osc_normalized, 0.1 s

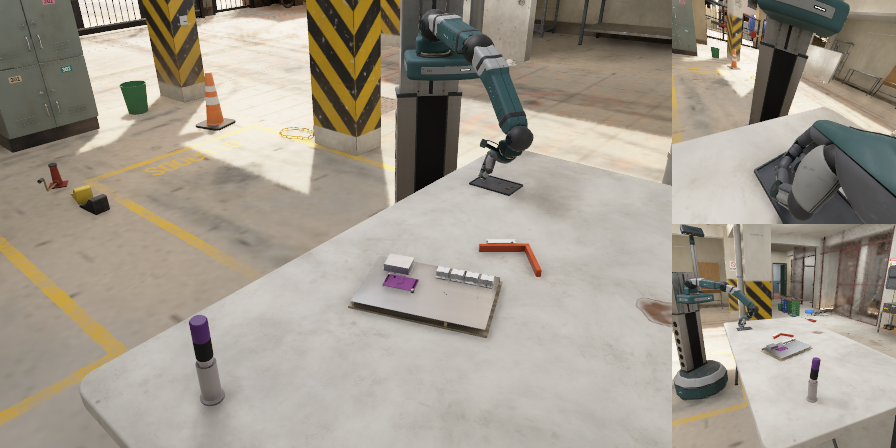R 535 111 27, -8 -40 -91, -98 20 0, 0, tips 18 38 106, 19 51 108, 7 44 68. Base. Camera 2287 -281 815, -88 -5 -48, -3 100 -4

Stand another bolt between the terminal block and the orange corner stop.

[-0.037, 0.114, 0.036, -0.002, 0.000, 0.054, 1.00, 0.000, 0.000, 0.000, 0.000, 0.000, 0.000, 0.000, 0.000, 0.000, 0.000, 0.000, 0.000]
